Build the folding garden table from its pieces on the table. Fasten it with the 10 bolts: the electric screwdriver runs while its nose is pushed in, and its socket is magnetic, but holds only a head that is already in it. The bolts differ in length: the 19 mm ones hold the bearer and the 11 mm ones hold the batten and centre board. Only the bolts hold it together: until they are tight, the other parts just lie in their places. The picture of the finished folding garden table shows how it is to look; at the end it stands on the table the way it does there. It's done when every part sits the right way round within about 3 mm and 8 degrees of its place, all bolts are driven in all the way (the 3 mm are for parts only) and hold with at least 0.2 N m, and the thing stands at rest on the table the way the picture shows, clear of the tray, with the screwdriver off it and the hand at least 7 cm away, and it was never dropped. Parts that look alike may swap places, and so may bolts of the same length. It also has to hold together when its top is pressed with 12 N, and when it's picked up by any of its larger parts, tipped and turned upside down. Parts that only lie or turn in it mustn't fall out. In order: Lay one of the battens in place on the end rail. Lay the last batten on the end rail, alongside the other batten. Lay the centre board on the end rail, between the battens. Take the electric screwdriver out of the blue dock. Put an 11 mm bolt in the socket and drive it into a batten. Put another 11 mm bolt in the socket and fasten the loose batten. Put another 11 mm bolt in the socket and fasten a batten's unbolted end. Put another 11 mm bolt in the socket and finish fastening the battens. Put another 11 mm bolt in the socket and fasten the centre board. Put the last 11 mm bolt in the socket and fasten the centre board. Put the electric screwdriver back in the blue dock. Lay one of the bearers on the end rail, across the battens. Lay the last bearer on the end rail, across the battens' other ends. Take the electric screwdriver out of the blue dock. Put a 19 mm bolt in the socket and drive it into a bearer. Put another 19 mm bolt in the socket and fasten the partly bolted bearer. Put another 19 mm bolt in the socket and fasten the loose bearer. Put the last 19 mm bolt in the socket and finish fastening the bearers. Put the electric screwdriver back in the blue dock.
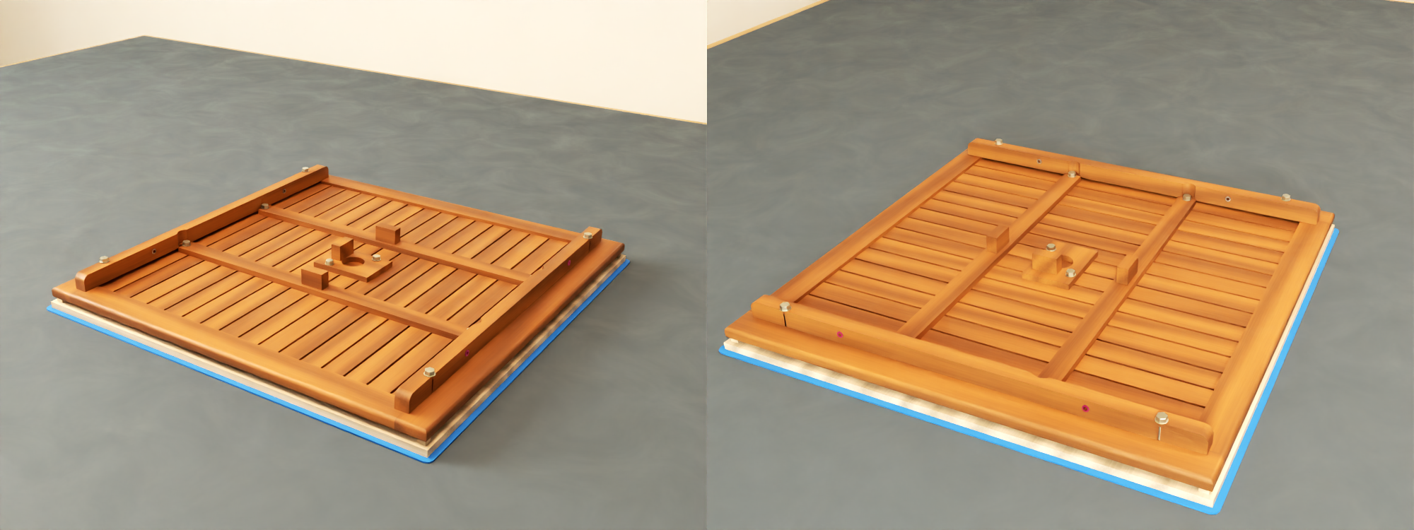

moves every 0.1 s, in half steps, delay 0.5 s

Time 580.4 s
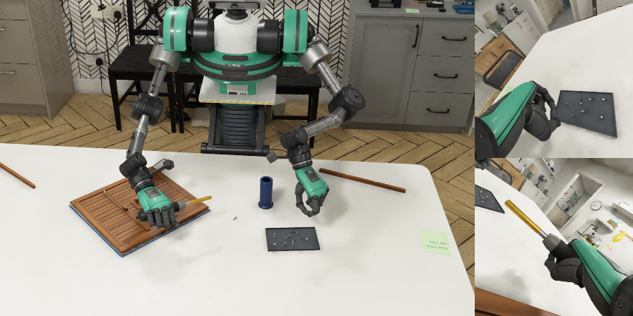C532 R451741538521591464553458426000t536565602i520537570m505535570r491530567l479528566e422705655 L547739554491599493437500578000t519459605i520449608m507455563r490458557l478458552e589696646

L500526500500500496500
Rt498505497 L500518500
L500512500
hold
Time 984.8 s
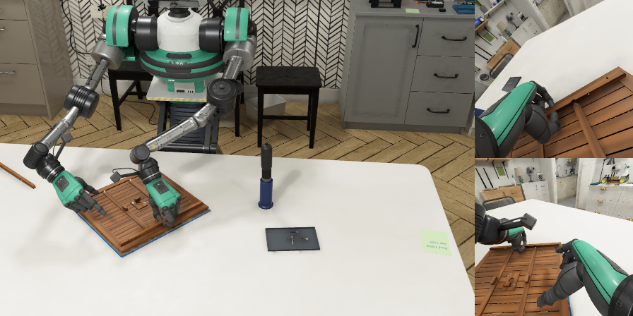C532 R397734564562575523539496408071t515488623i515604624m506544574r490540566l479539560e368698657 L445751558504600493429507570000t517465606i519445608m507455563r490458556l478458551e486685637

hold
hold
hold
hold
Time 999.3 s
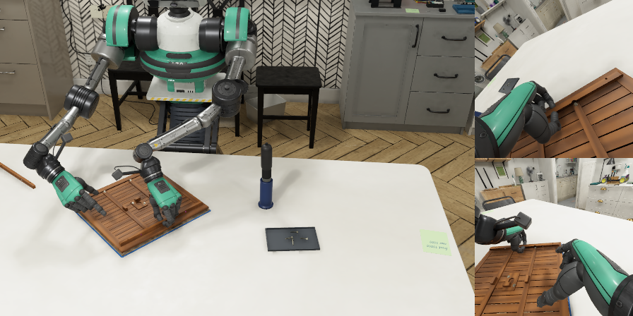C532 R397734564562575523539496408071t515488623i515604624m506544574r490540566l479539560e368698657 L444750558501600491432507573000t517465607i519445609m507455563r490457556l478458551e490685636

hold
Lt501494497
hold
hold
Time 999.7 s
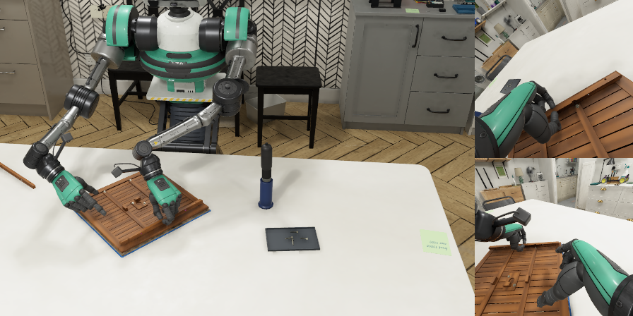C532 R397734564562575523539496408071t515488623i515604624m506544574r490540566l479539560e368698657 L444748558501600491432508573000t517465607i519445609m507455563r490457556l478458551e491684636

hold
hold
hold
hold
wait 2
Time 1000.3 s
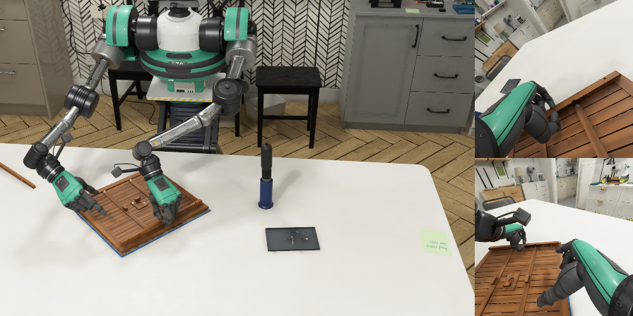C532 R397734564562575523539496408071t515488623i515604624m506544574r490540566l479539560e368698657 L444749558501600491432507573000t517465607i519445609m507455563r490457556l478458551e490684636

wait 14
L500500500499502502500
L503500499500502504500i502507495
L504502498498502506500
L504504498500502504500
L501506498500502504500
L500506500
L499506502501502503500
hold
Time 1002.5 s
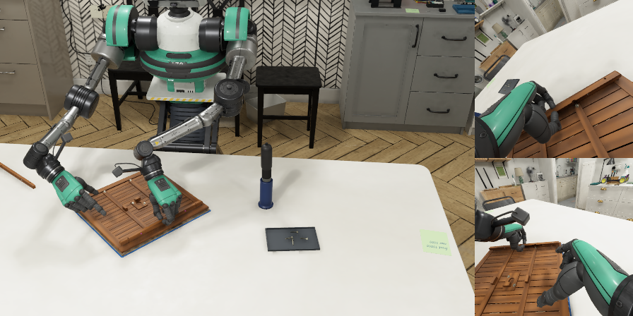C532 R397734564562575523539496408071t515488623i515604624m506544574r490540566l479539560e368698657 L444749558500600490432507573000t517465607i519445609m507455563r490457556l478458551e492685636

Lt500495498
L498504503
L498506503
hold
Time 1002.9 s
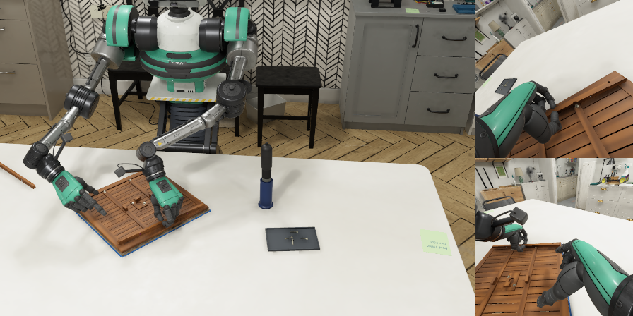C532 R397734564562575523539496408071t515488623i515604624m506544574r490540566l479539560e368698657 L445750558497599490433505574000t518465606i520445608m507455563r490457556l478458551e494685636

L501506503
Lt501494498
hold
hold
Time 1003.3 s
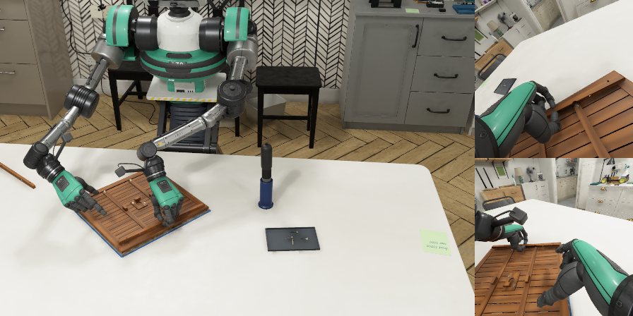C532 R397734564562575523539496408071t515488623i515604624m506544574r490540566l479539560e368698657 L445750558496599490433505574000t518465606i520445608m507455563r490457556l478458551e494685636

L498506503
hold
L497506501
hold
L500506500
Li500507497
hold
L501506503
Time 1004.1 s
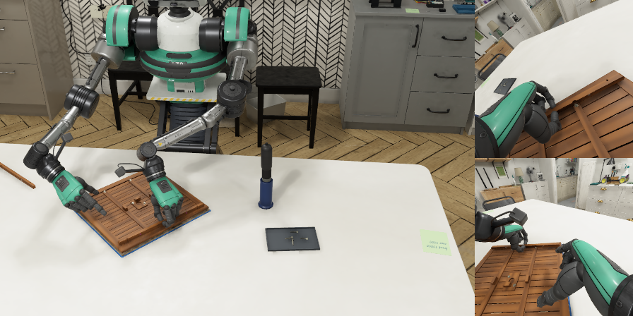C532 R397734564562575523539496408071t515488623i515604624m506544574r490540566l479539560e368698657 L444750558496599490433505574000t518465606i520445608m507455563r490457556l478458551e494686636

hold
hold
L501506503
hold
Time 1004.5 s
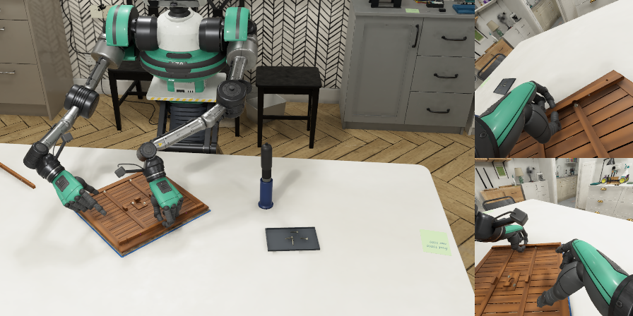C532 R397734564562575523539496408071t515488623i515604624m506544574r490540566l479539560e368698657 L444750558496599490433504575000t517465607i519445608m507455563r490457556l478458551e494686636

hold
hold
hold
hold
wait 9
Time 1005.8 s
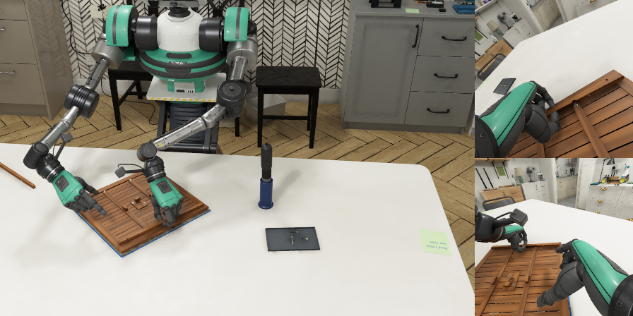C532 R397734564562575523539496408071t515488623i515604624m506544574r490540566l479539560e368698657 L444751558496599490433505575000t518465607i519445608m507455563r490457556l478458551e494686636

hold
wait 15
Lt500494497
hold
hold
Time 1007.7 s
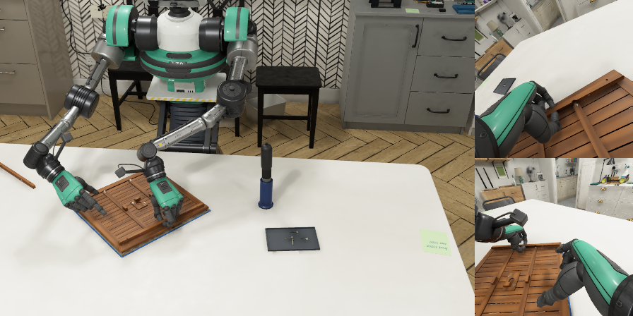C532 R397734564562575523539496408071t515488623i515604624m506544574r490540566l479539560e368698657 L444751558496599490433504575000t518465607i519445608m507455563r490457556l478458551e494686636

hold
hold
hold
hold
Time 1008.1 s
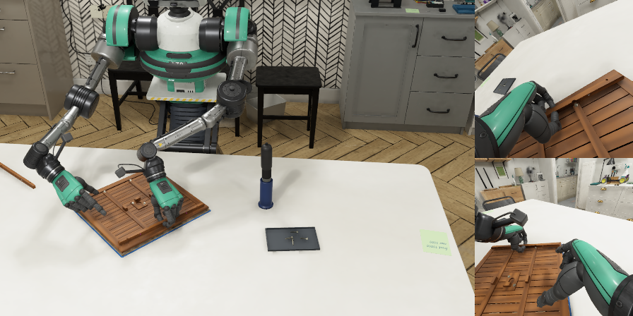C532 R397734564562575523539496408071t515488623i515604624m506544574r490540566l479539560e368698657 L444751558496599490433504575000t518465607i519445608m507455563r490457556l478458551e494686636

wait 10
Lt500494498
hold
hold
hold
hold
hold
hold
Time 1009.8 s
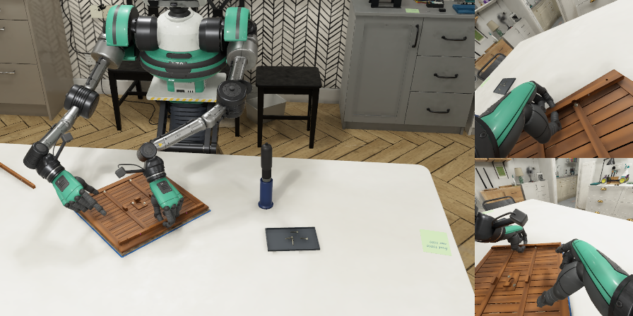C532 R397734564562575523539496408071t515488623i515604624m506544574r490540566l479539560e368698657 L444751558496599490433504574000t518465607i519445608m507455563r490457556l478458551e494686636

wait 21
Li502507496
hold
hold
Li500507496
L499504502
hold
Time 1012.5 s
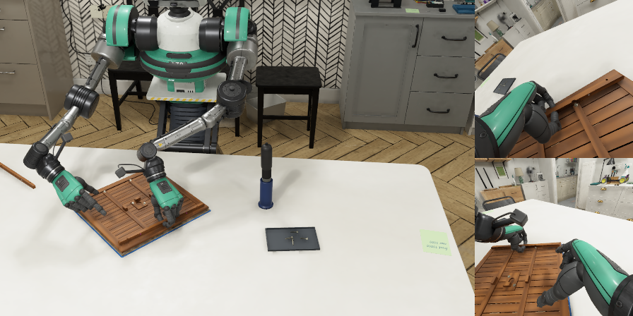C532 R397734564562575523539496408071t515488623i515604624m506544574r490540566l479539560e368698657 L444751558496599490433504574000t517465607i519445608m507455563r490457556l478458551e494686636

hold
hold
hold
hold
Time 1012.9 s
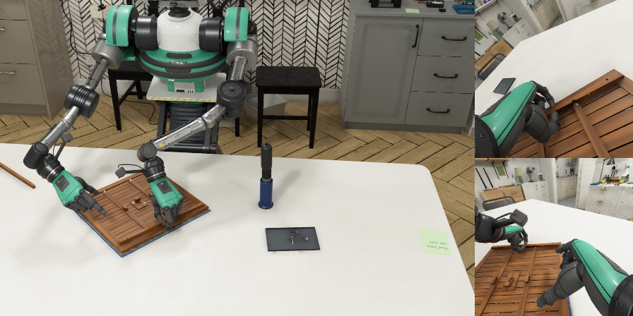C532 R397734564562575523539496408071t515488623i515604624m506544574r490540566l479539560e368698657 L444751558496599490433504574000t517465607i519445608m507455563r490457556l478458551e494686636

hold
hold
hold
hold
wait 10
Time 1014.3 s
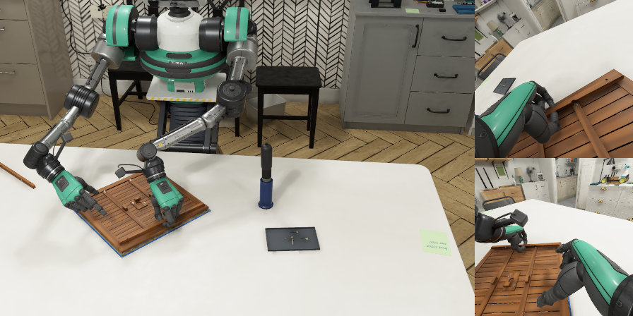C532 R397734564562575523539496408071t515488623i515604624m506544574r490540566l479539560e368698657 L444751558496599490433504574000t517465607i519445608m507455563r490457556l478458551e494686636

hold
hold
hold
hold
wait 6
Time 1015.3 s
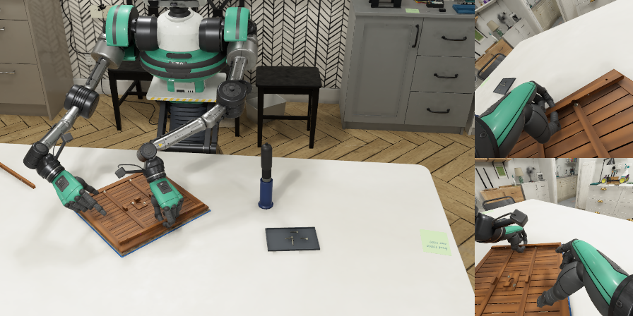C532 R397734564562575523539496408071t515488623i515604624m506544574r490540566l479539560e368698657 L444751558496599490433504574000t517465607i519445608m507455563r490457556l478458551e494686636

hold
hold
hold
hold
hold
hold
hold
hold
Lt502494497
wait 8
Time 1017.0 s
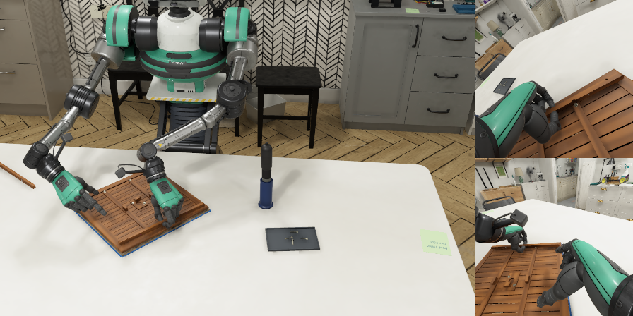C532 R397734564562575523539496408071t515488623i515604624m506544574r490540566l479539560e368698657 L444751558496599490433504574000t517465607i519445608m507455563r490457556l478458551e494686636

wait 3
L499502502
L499500502
L499498502
L500496500
L499492502498498499500
L499490502
L499488502498496496500
L500490500498494496500
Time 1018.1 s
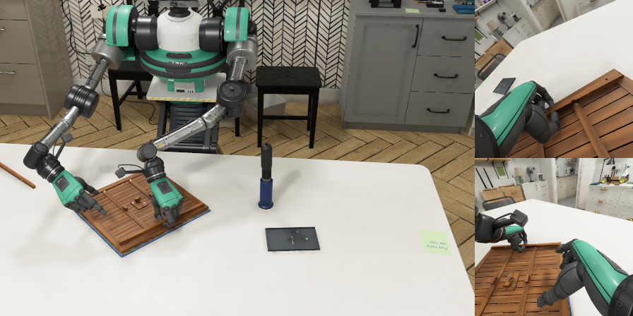C532 R397734564562575523539496408071t515488623i515604624m506544574r490540566l479539560e368698657 L444751558496599490433504575000t517465607i519445608m507455563r490457556l478458551e494686636

L499492502
L502496501498496499500
Lt500494497
hold
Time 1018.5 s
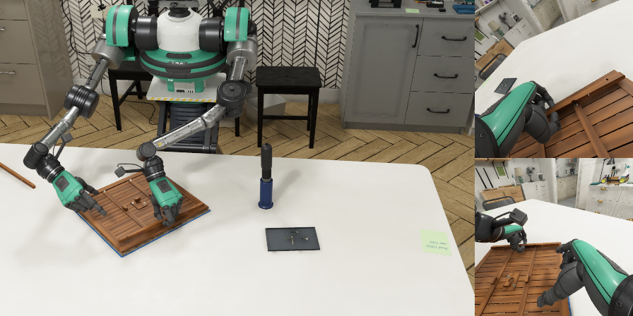C532 R397734564562575523539496408071t515488623i515604624m506544574r490540566l479539560e368698657 L444750558496599490433505574000t517465607i519445608m507455563r490457556l478458551e494686636

hold
hold
hold
hold
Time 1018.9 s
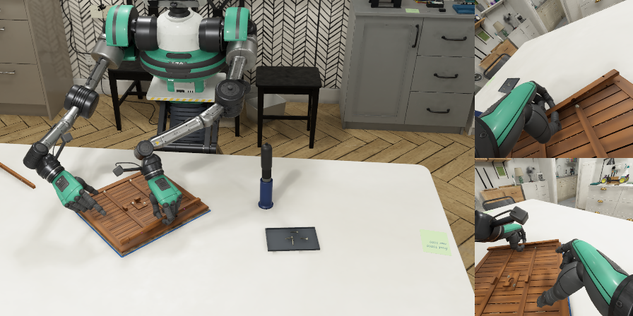C532 R397734564562575523539496408071t515488623i515604624m506544574r490540566l479539560e368698657 L444749558499599489431507572000t518466607i519445608m507455563r490457556l478458551e492685636

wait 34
L500500500500502500500
L500500500502502501500
L503502499503504502500
L503504499505504503500
L503506499
L500506500503502502500
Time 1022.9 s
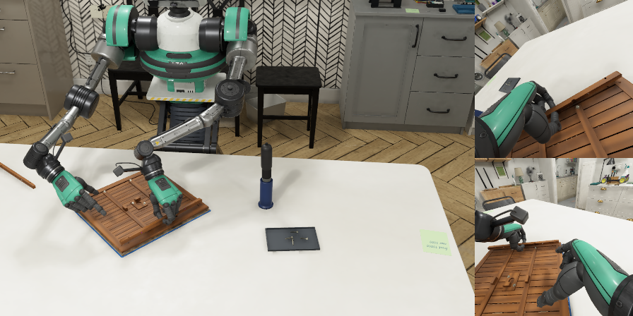C532 R397734564562575523539496408071t515488623i515604624m506544574r490540566l479539560e368698657 L445749558499599488430507571000t517466607i519445608m507455563r490457556l478458551e492685636

L499504502
L499502502
L501502503
hold
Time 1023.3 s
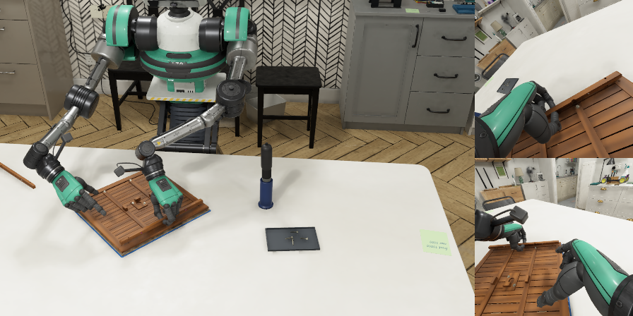C532 R397734564562575523539496408071t515488623i515604624m506544574r490540566l479539560e368698657 L445749558497599490432505573000t517466607i519445608m507455563r490457556l478458551e493685636

L499502502
hold
hold
L502500501
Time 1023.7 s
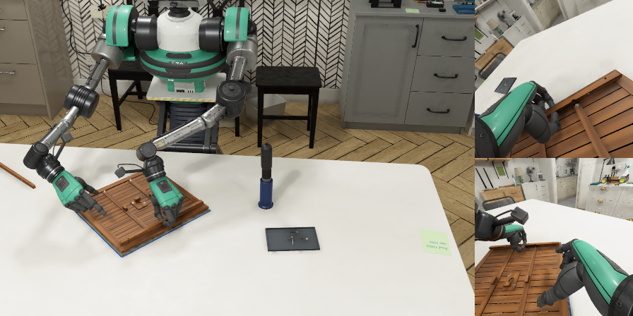C532 R397734564562575523539496408071t515488623i515604624m506544574r490540566l479539560e368698657 L445750558496600492433503574000t517466607i519445608m507455563r490457556l478458551e493686636

Lt500493497
L501502503
L498502503
L496502502
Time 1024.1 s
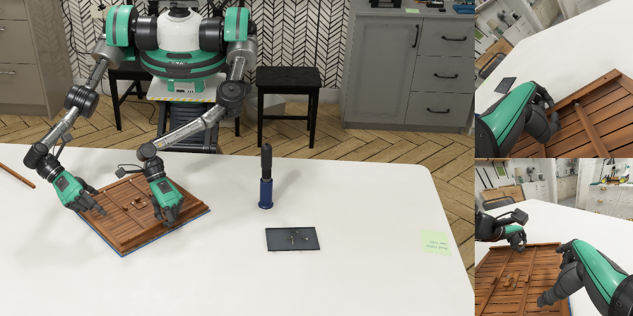C532 R397734564562575523539496408071t515488623i515604624m506544574r490540566l479539560e368698657 L445751558496600492433503574000t517466607i519445608m507455563r490457556l478458551e493686636

L496502500
hold
L498500499
L503498499
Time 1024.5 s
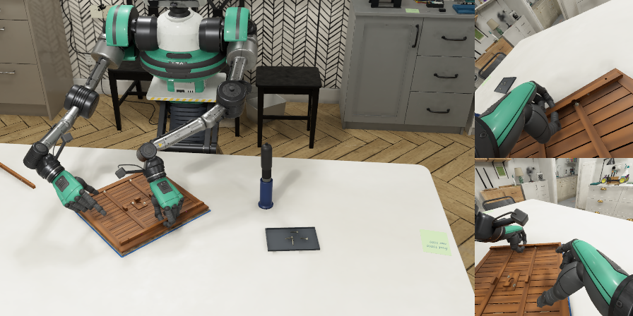C532 R397734564562575523539496408071t515488623i515604624m506544574r490540566l479539560e368698657 L445751558496600492433503574000t517465607i519445608m507455563r490457556l478458551e493686636

L502500501
hold
hold
hold
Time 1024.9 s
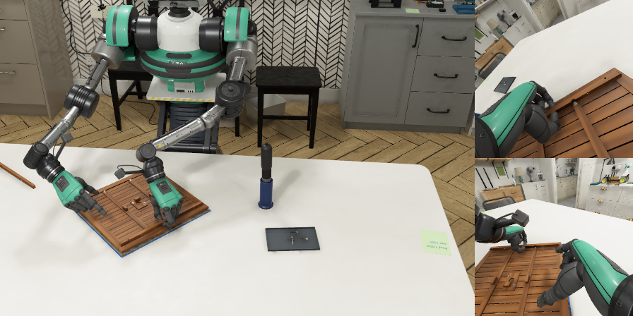C532 R397734564562575523539496408071t515488623i515604624m506544574r490540566l479539560e368698657 L444751558496600492433503574000t517465607i519445608m507455563r490457556l478458551e493686636

hold
L500502500
hold
Li501507497
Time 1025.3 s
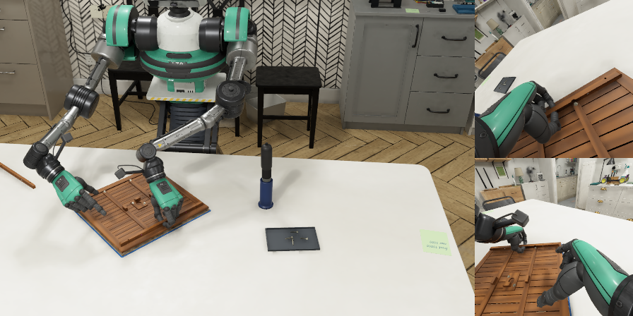C532 R397734564562575523539496408071t515488623i515604624m506544574r490540566l479539560e368698657 L444751558496600492433503574000t517465607i519445608m507455563r490457556l478458551e493686636

hold
hold
hold
hold
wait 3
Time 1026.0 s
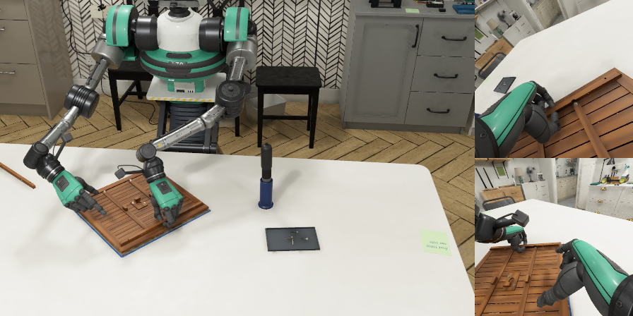C532 R397734564562575523539496408071t515488623i515604624m506544574r490540566l479539560e368698657 L444751558496600492433503574000t517465607i519445608m507455563r490457556l478458551e493686636

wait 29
Lt501495497i501505497
L502500501t500498499i500502499
L500498500t500501500i500499500
L500496500t500501500
Lt500502500i500498500
L500496500t500506500i499492499m500501504r500502504l500501503
L500492500t500507500i499490499m500501506r500501505l500501504
L500484500t500504500m500500506r500501505l500501504
